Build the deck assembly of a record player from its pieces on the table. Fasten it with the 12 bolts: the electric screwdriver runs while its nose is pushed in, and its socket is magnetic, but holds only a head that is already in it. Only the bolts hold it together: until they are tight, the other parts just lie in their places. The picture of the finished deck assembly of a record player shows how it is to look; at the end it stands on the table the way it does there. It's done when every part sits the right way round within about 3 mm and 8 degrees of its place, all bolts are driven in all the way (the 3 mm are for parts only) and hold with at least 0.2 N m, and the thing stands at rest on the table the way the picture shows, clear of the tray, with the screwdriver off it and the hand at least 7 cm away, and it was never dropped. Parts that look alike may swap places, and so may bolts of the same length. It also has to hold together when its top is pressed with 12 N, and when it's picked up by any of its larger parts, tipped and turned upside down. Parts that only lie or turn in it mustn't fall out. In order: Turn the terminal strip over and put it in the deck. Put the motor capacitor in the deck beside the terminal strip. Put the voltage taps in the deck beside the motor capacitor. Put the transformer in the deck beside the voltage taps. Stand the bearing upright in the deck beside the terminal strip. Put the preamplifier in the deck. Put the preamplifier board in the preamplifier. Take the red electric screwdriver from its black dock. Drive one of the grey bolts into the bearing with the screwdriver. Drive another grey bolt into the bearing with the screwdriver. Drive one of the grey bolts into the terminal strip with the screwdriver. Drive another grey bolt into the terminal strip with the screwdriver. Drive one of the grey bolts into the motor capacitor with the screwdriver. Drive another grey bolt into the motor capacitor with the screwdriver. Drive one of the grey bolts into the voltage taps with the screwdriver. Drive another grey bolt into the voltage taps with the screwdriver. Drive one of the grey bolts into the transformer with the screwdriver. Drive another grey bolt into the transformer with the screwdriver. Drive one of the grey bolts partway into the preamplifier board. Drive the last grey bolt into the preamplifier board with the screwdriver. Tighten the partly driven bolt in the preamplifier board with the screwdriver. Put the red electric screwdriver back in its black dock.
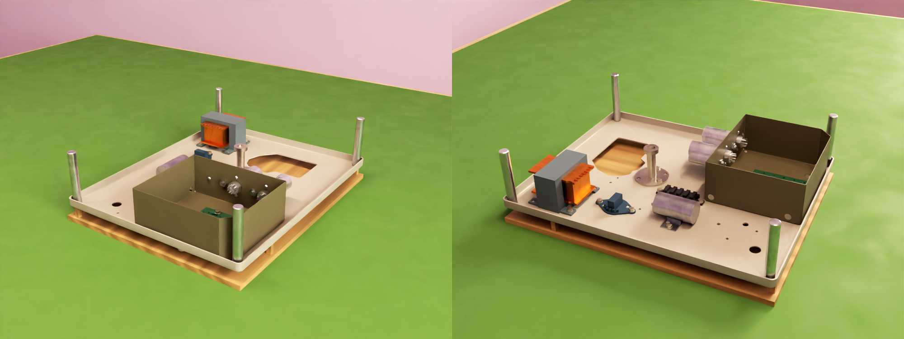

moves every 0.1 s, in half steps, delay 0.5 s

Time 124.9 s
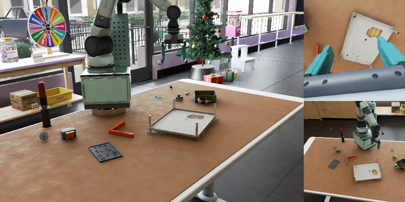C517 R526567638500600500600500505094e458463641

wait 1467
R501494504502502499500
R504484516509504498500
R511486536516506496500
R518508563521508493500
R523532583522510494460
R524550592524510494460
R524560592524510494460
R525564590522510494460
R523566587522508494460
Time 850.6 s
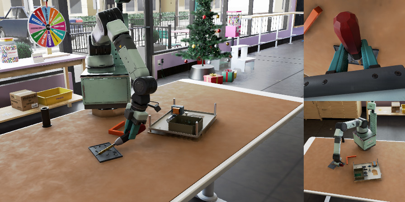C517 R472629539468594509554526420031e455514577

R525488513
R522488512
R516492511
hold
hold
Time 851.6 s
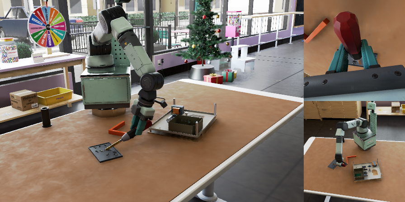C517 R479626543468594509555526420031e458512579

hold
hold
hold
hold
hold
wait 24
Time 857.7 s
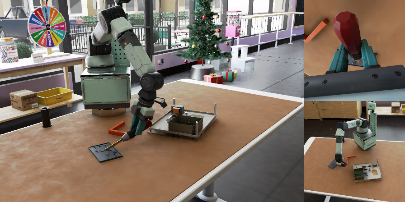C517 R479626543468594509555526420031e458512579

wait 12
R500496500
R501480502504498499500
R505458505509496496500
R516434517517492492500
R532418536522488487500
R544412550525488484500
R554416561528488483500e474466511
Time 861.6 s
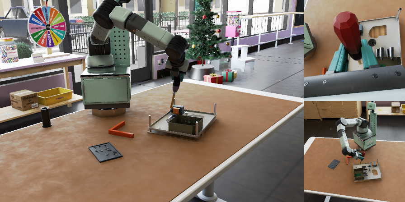C517 R529582596509570571595516472031e453507579

R507526506
R503512503
hold
hold
hold
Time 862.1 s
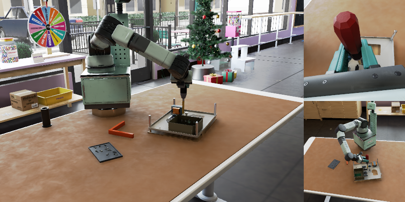C517 R536593605518555582598500479031e455524573

hold
hold
hold
hold
hold
hold
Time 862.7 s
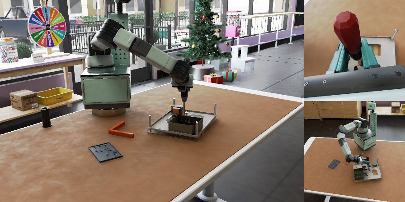C517 R537597605517555582598501479031e456527573

hold
hold
hold
hold
hold
hold
hold
hold
hold
R500498500501500498500
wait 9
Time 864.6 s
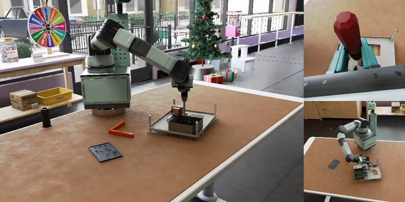C517 R537597606518555582598500479031e456527573

hold
hold
hold
hold
hold
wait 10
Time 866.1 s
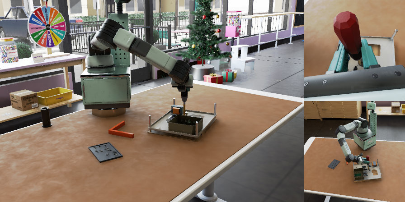C517 R537597606518555582598500479031e456527573

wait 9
R500500500
R501504498
R501506498
R500508500
R500508500
R500510500
R501508498
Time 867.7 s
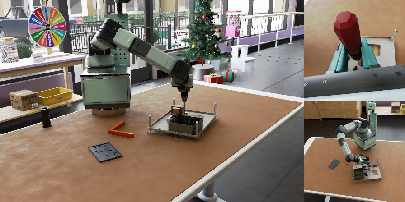C517 R537597606518555582598500479031e456527573

hold
hold
hold
hold
R500498500
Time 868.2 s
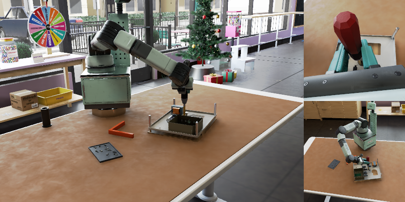C517 R537600605518555582598500479031e456528573

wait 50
R500504500
R498508499
R498510499
R500510500
hold
hold
hold
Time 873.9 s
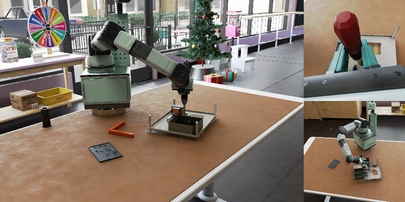C517 R537600605518555582598500479031e457529573

hold
R499508502
hold
hold
hold
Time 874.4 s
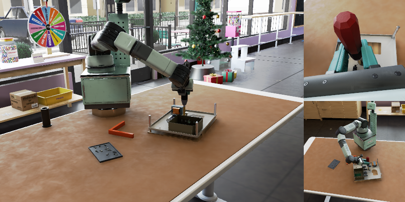C517 R537601605518554582598500479031e457530573

hold
hold
hold
hold
R498508499
